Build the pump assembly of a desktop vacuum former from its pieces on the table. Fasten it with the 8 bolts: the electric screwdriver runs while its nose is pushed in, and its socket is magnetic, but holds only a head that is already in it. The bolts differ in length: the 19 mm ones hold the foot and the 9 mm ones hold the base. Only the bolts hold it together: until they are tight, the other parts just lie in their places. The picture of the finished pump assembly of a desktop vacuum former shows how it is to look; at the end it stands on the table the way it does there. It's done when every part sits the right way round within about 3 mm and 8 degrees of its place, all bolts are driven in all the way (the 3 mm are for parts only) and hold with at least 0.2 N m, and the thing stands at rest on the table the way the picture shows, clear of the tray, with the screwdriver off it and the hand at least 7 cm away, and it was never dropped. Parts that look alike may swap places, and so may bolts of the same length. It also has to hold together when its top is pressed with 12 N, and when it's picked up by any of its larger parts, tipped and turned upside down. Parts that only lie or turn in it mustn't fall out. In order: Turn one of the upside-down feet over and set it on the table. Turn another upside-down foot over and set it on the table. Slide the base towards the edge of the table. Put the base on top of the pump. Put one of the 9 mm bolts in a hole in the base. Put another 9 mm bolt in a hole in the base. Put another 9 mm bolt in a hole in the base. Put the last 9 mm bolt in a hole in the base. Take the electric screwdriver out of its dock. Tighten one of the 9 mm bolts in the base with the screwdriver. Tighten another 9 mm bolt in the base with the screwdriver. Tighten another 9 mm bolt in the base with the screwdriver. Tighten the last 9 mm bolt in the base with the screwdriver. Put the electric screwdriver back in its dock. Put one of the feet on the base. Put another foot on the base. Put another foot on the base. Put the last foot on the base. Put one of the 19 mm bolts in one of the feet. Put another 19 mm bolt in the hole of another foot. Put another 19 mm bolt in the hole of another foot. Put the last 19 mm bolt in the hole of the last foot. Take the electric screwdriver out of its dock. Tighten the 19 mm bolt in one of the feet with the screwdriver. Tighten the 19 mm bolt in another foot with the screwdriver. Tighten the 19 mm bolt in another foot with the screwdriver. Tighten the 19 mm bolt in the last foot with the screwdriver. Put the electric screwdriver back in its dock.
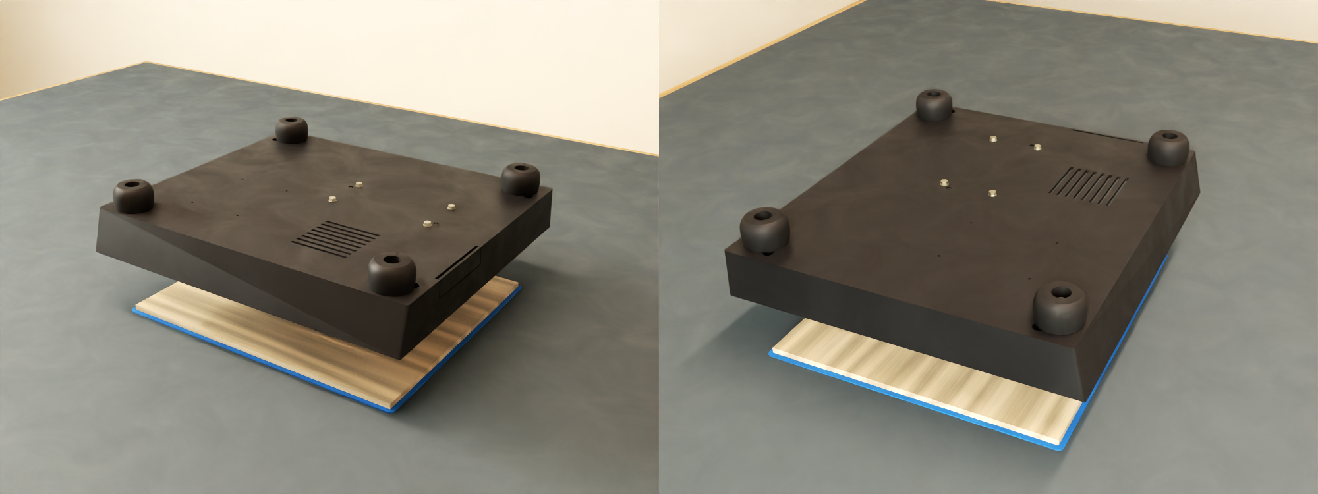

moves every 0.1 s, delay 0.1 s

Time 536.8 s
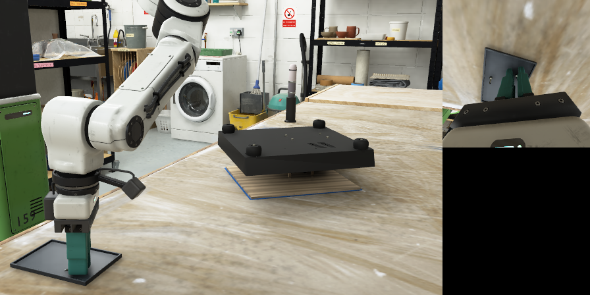C515 R443590409495600499511500401012e479494475

R500499500500500500508
R501497500
R503495500
R504495500
R505496501
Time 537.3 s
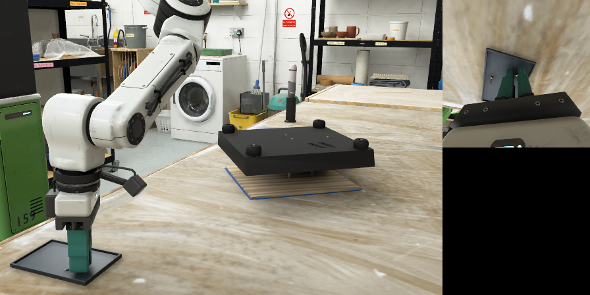C515 R444589409495600499511500401016e480493476

hold
hold
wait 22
R500501500500499500490
R499503500500498500500
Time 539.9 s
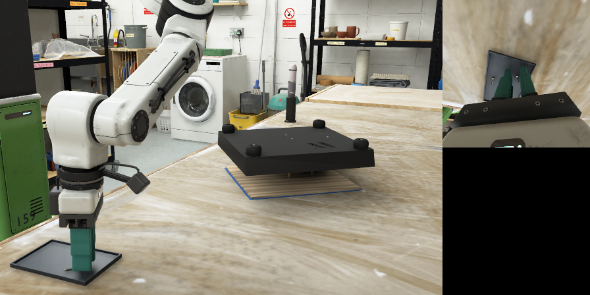C515 R445588409495600499511500401020e481493476

R499504500500498500500
R500505500500498500500
R500504500
hold
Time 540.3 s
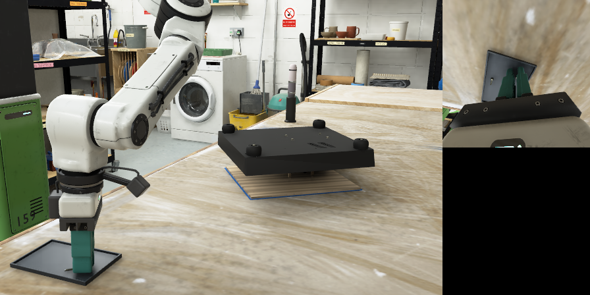C515 R445590409495600499514500401010e480494476

hold
R500501500500500500490
hold
hold
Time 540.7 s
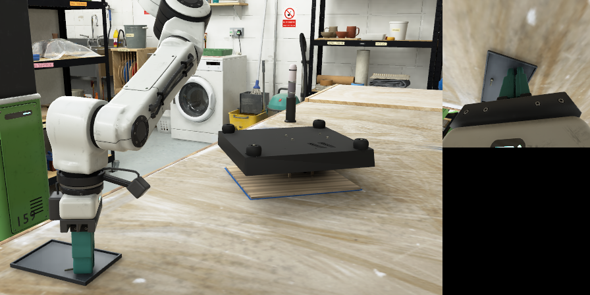C515 R445590409495600499514500401007e479494476

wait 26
R500499499e501497498
R500493499
R500484503499496501500
R501474513498486504500
